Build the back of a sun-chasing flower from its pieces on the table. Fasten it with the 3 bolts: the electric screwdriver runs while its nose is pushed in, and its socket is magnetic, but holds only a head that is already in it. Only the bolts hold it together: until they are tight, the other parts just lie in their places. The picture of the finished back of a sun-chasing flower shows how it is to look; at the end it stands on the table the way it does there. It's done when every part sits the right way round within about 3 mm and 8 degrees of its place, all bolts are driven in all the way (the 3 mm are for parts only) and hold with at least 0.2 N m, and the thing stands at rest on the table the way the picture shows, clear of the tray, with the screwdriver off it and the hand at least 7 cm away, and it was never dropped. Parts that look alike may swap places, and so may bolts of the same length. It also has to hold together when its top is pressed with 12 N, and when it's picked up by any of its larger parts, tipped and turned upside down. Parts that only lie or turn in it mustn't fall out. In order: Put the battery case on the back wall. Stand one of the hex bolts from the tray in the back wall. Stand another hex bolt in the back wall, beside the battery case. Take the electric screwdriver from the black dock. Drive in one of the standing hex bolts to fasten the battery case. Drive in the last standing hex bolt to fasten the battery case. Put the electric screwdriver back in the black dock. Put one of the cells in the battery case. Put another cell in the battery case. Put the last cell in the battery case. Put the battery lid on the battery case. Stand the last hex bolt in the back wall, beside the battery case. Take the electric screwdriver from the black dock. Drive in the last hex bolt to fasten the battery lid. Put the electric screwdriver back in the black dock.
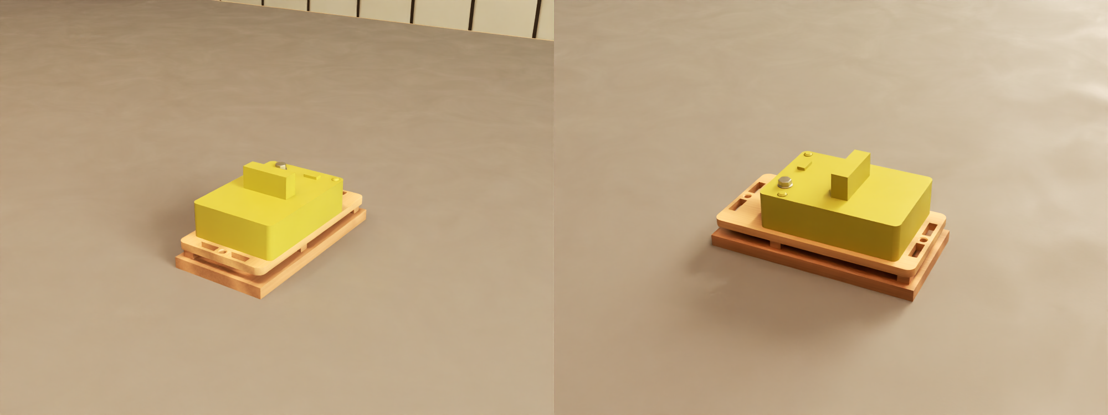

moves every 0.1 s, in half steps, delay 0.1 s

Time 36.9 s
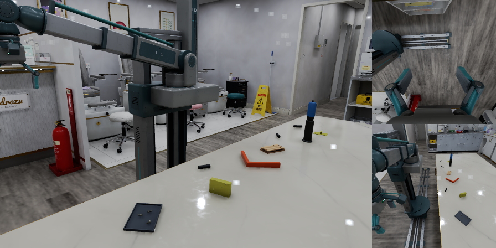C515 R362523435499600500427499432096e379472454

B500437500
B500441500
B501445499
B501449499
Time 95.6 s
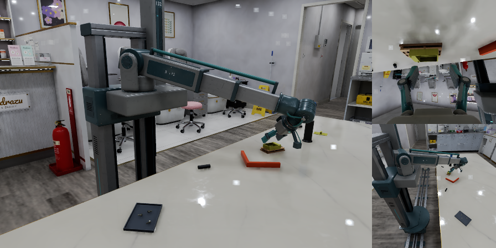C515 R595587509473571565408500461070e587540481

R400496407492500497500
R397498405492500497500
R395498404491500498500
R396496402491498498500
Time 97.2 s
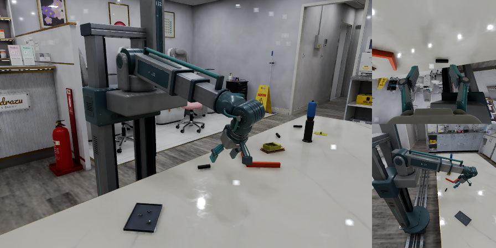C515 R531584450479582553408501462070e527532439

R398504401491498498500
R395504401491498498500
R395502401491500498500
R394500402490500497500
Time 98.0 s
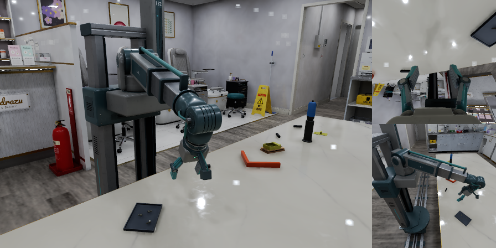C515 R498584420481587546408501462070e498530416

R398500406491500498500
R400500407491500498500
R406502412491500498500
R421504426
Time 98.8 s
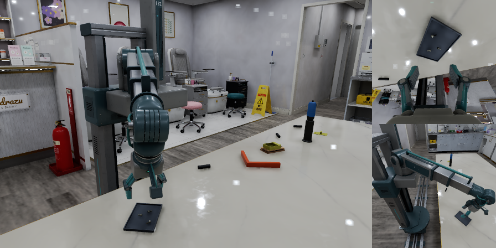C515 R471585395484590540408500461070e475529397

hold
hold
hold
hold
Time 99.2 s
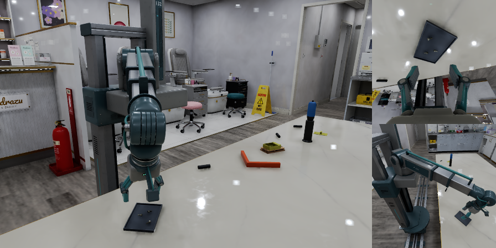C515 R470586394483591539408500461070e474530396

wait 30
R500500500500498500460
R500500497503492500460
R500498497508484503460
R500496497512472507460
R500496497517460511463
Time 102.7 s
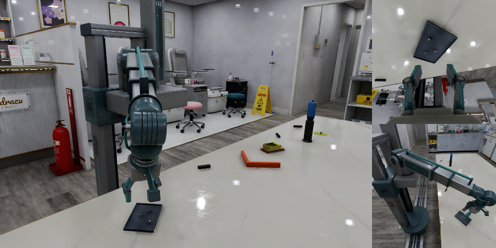C515 R470586394481590540410500457043e476530395

R500494497523446516500
R500494497527436521500
R500494497527430524500
R501494498524428527500
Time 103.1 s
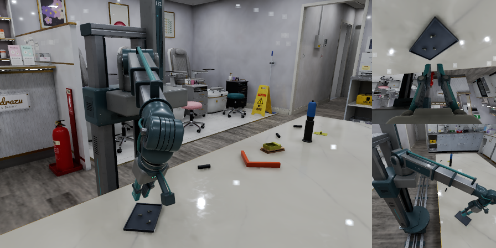C515 R470585393465584542423499437014e483532393

R501496498522428530500
R501502498519432531500
R503514500514442527500
R503526500511454522500
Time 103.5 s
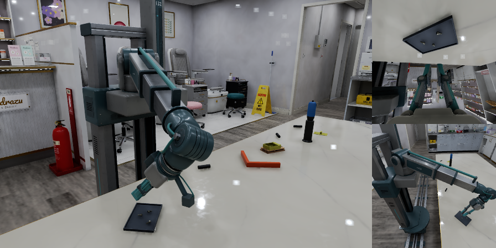C515 R470585393438571533452499412013e496538397

R500538500506468515500
R500546500
R500546500
R500542500499496502500
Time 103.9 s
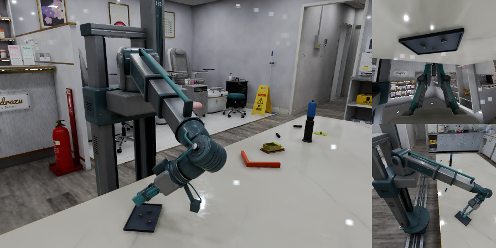C515 R470590393426563522472500404013e502546403

R500530500
R500520500
R500512500500500500500
hold
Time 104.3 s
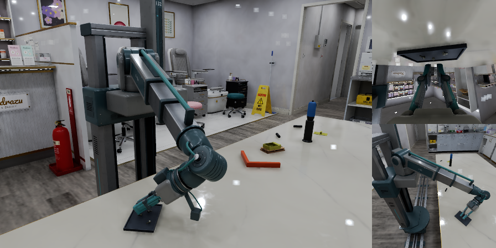C515 R470595393425563520473499404013e503551403

hold
hold
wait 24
R500504500
R498508499
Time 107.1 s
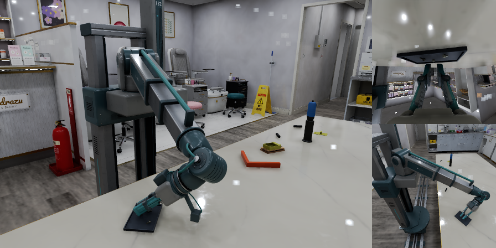C515 R470596393425563520473500404013e503552403

R498512499
R498514499
R500512500
R500510500
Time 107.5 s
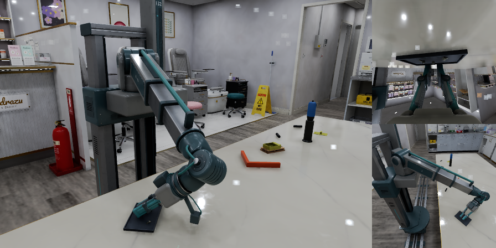C515 R470598393425563520473500404013e503554403

R500508500
R500506500
R500506500
R500500500
hold
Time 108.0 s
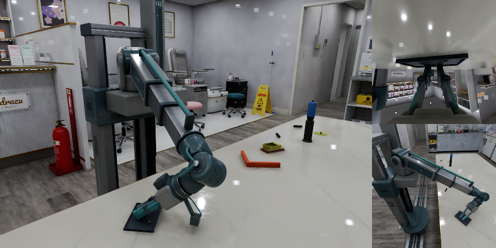C515 R470599393425563520473500404013e503554403

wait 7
R500500500500500500493
R500500500500500500493
R500500500500500500493
hold
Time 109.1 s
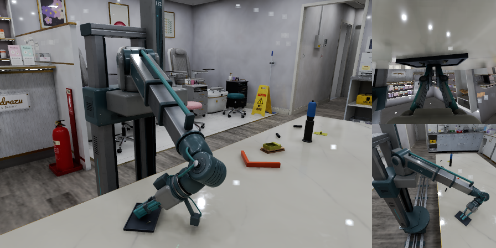C515 R470599393425563520473500404007e503554403

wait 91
R500498500
R502492501
R500482503
R500462503
R502446504
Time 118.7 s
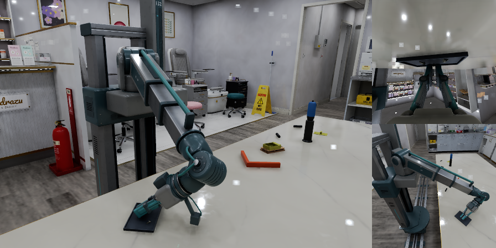C515 R470597393425563520473500404006e503552403

R513434510500502497500
R527436521499506494500
R550448540496510492500
R569466558496512489500
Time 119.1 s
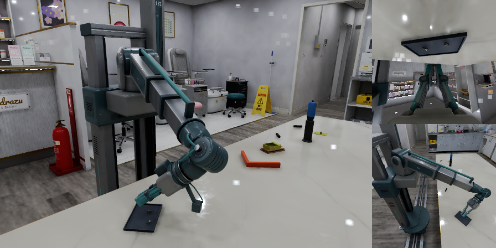C515 R471589394426564521473500404006e503545405

R587480577496516486500
R595488589495518483500
R600494595494520482500
R602494597494520482500
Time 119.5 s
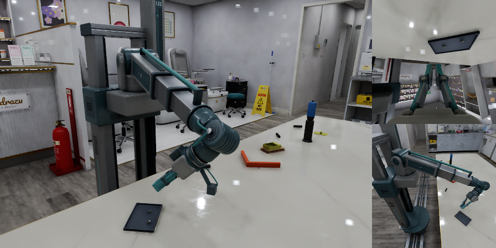C515 R484584405432569524465499406006e510538412

R605496596494520482500
R606496598494520482500
R606498598492520481500
R606500598492520481500
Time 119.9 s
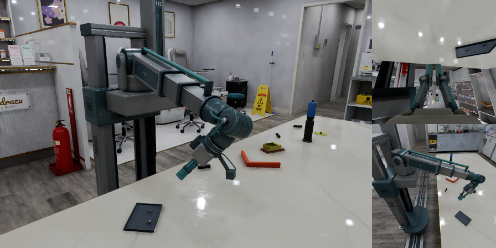C515 R502583421443577528455499411006e521533427

R605500599491520483500
R604498601491522483500
R603500602491522483500
R601500601491522483500
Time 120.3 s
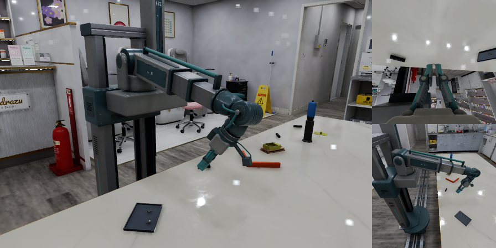C515 R518583437453583529446499416006e529530440

R605502599488520483500
R606500598488520483500
R609500597488520483500
R611502598490520484500
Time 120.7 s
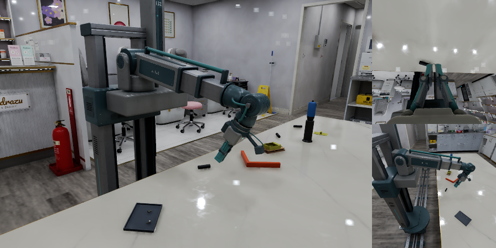C515 R534583452464589528437499422006e538527454

R612502600490520484500
R612502600487522484500
R612500600487522484500
R612500600487522484500
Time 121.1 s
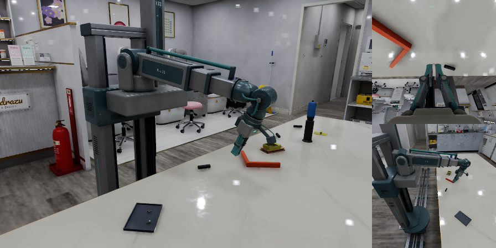C515 R550583465472592526430499428006e545526465

R611498598487520484500
R610498600486520486500
R607498600486520486500
R607498600484520488500
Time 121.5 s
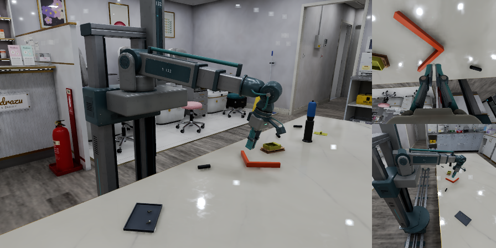C515 R567582481482596521423499436006e555524480

R610498600484520488500
R611498601484520488500
R613500603484520488500
R611500604484520488500
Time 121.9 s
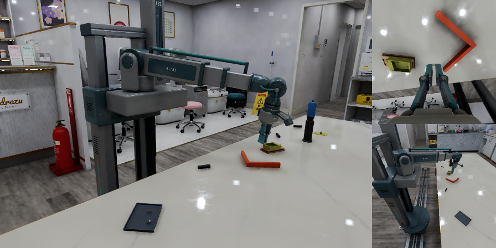C515 R586582498490599513416499446006e569522500

R610500603486520489500
R605502596485520490500
R595510586486516492500
R582524570488514493500
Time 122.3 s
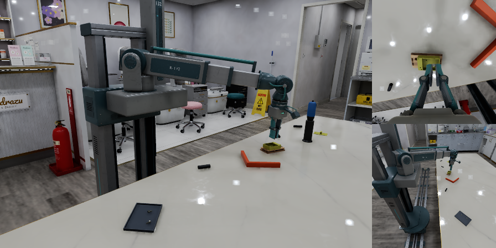C515 R603582514497600505410499456006e581522517

R559538552492510494500
R538546533
R519546518
R508542506498502499500
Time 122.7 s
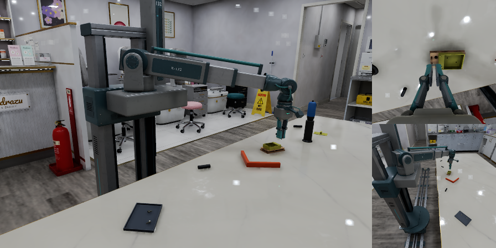C515 R611587522499600501408500460007e587526523

R502532501
R498522499
R500514497
R500510497
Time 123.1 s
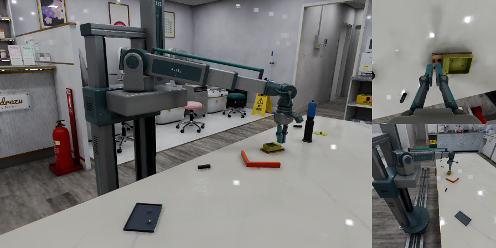C515 R612592522500600500408500461006e588531524

hold
hold
hold
hold
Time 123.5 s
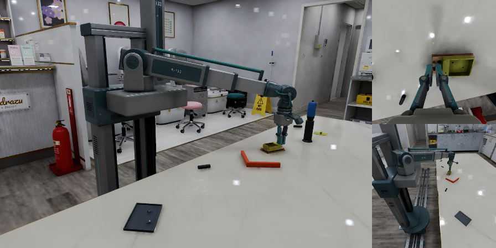C515 R612594522500600500408500461006e588532524

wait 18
R500504500
R500508500
R500510500
R500510500
hold
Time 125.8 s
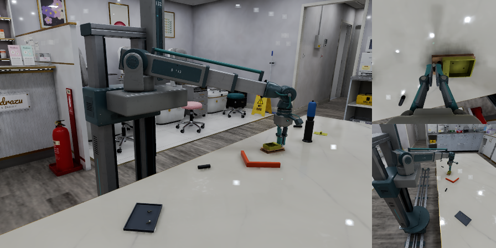C515 R612595522500600500408500461006e588533524

R500506500
R500506500
R500506500
hold
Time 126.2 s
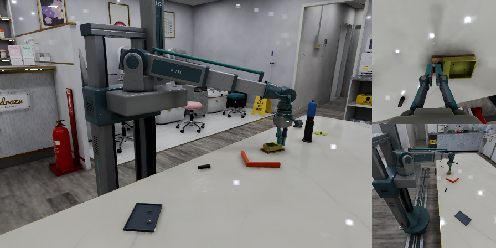C515 R612596522500600500408500461006e588534524

hold
hold
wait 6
R500500500500500500505
hold
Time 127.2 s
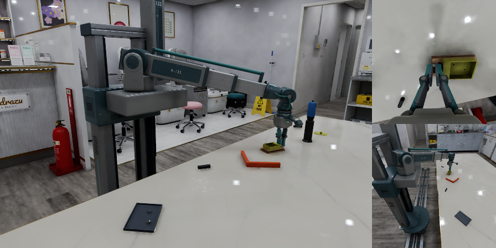C515 R612596522500600500408500461006e588534524

hold
hold
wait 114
R500494500
R499488502
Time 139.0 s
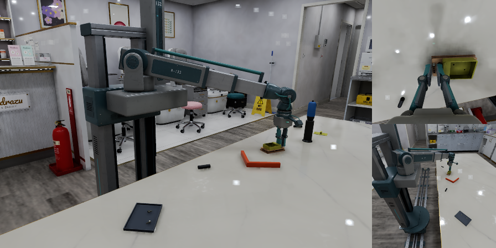C515 R612596522500600500408500461012e588534524

R497472500
R495458496502500501504
R486448486504504501500
R471446472506508502500
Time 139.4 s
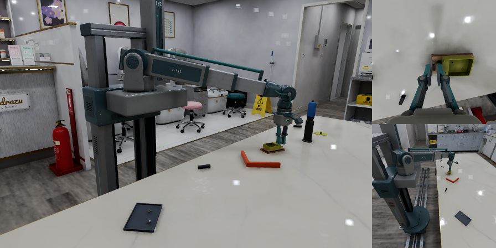C515 R612593522500600500408500461012e587531524

R451454453509514502500
R427468434512520504500
R410484421516526505500
R401494409518528507500
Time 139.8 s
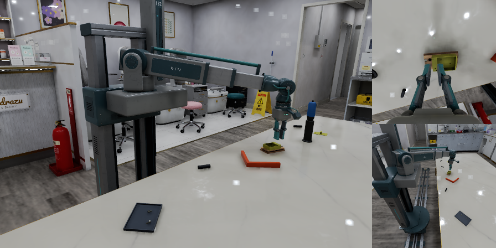C515 R606585516499600504406500467016e582525517

R398498403519530505500
R396500402519530505503
R394498402519530505503
R394496402519530502497
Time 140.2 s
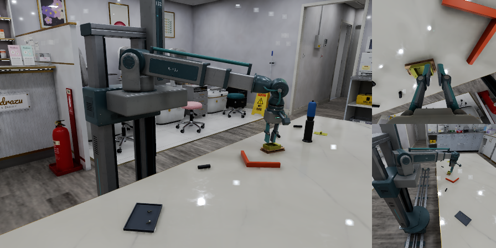C515 R590584501498599515402500482016e567524500

R394492402519530502500
R392490401520530501500
R393492400520530501500
R395496398520530501500
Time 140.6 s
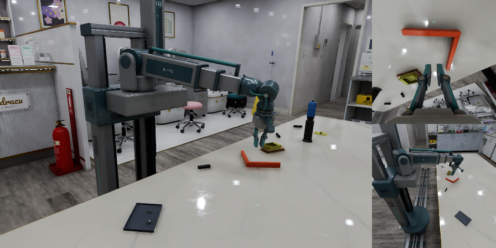C515 R571583484501596527400501501013e547524478

R393500400518530499500
R391502403518530499500
R390502404520530498500
R390502404518530497500
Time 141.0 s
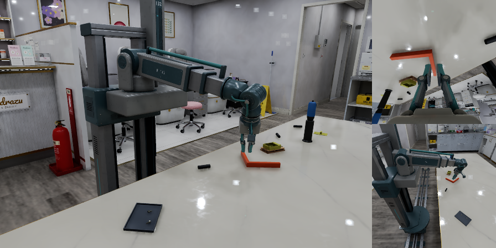C515 R556583470506593536401500515013e534525465

R391502403518530497500
R388500403518530497500
R389500402518530494500
R390500400518530494500
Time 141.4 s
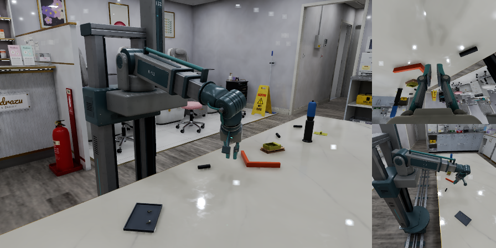C515 R537583453516588545406500533013e511528446

R392500401516530492500
R392500401517528491500
R392502401517528491500
R392502401517530491500
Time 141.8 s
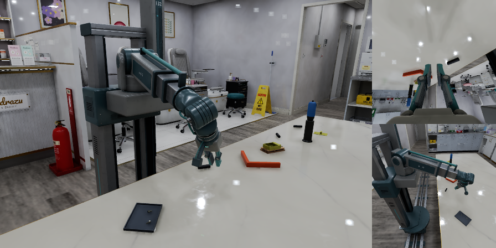C515 R522583440526583549411501546013e496530434

R392502398517530491500
R392500398516530490500
R390502400516530490500
R389502402514530488500
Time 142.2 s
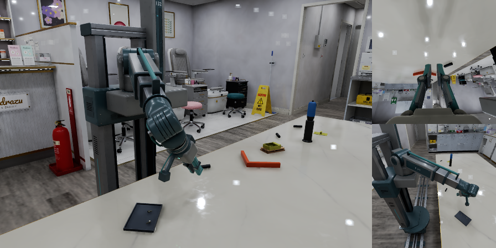C515 R502584422541576551421500562013e472535415

R390502404514530488500
R391500406513528487500
R398506413513526487500
R406516422510524487500
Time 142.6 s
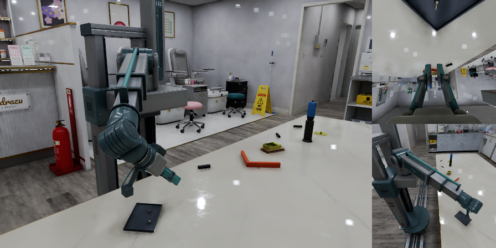C515 R487584409552569550431500572013e456538405

R426530439507520491500
R447544458505514494500
R470550476
R486550489
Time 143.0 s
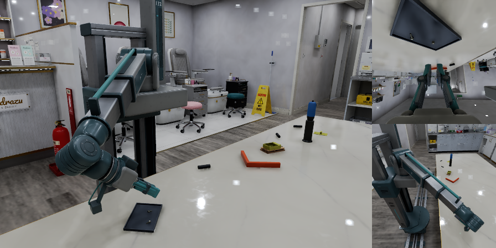C515 R474587398562563546440500580013e441544396

R495542496
R498530499
R498520499
R498512499
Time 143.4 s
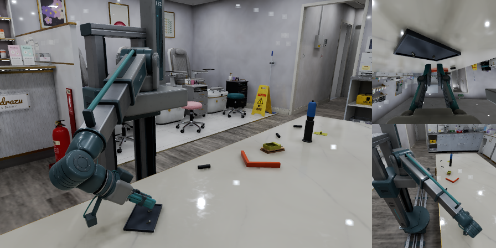C515 R473594397563563546441500581013e439550395

hold
hold
hold
hold
hold
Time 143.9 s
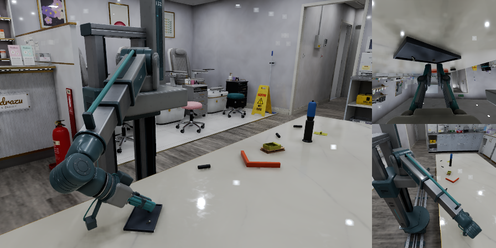C515 R473596397563563546441500581013e439552395

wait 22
R502504501
R502508501
R500512503
R499512502
R499512502
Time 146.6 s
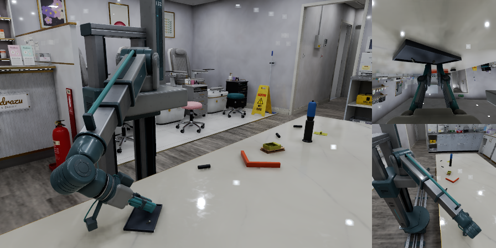C515 R473597397563563546441500581013e439553395

R500510500
R500510500
R500508500
R500508500
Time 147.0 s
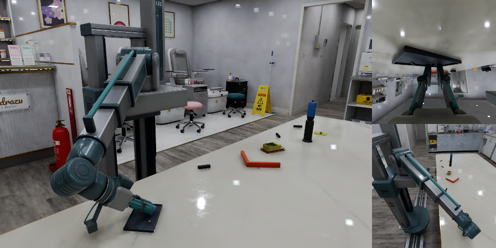C515 R473599397563563546441500581013e439554395

R500500500
hold
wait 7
R500500500500500500487
hold
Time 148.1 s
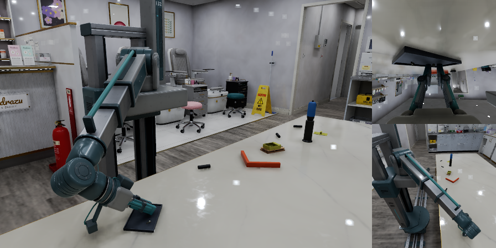C515 R473599397563563546441500581013e439554395

hold
hold
hold
hold
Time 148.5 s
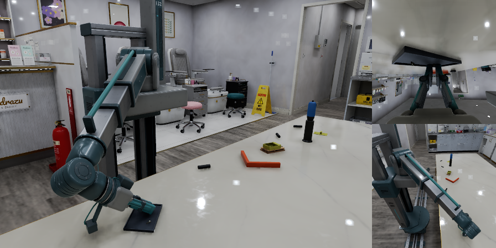C515 R473599397563563546441500581006e439554395

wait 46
R499496502
R499488502
R499472502
R502454501
